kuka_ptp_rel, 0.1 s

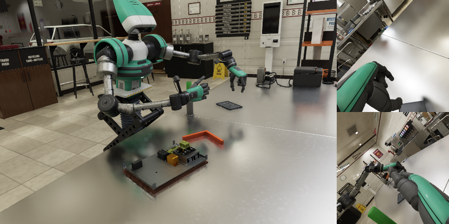R joints 33 34 -27 91 129 -60 2, 484 -44 187, -50 87 -2, 86 50 10, 0, tips 65 95 80, 23 80 105, 5 84 111, -13 78 106, -32 68 91. L joints 75 46 -62 87 62 -62 19, 642 196 126, 0 -2 -100, -95 32 -1, 29, tips 15 -17 124, 15 -77 125, 6 -44 74, -10 -41 66, -21 -39 60. Torso joints 209. Base. Camera 1040 -1174 484, -52 79 -32, 85 53 -6

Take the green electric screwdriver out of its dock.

R: PTP_REL {A1 -0.41, A2 -0.55, A3 -0.06, A4 -0.08, A5 0.47, A6 0.08, A7 0.11}
L: GRIP(28.5)
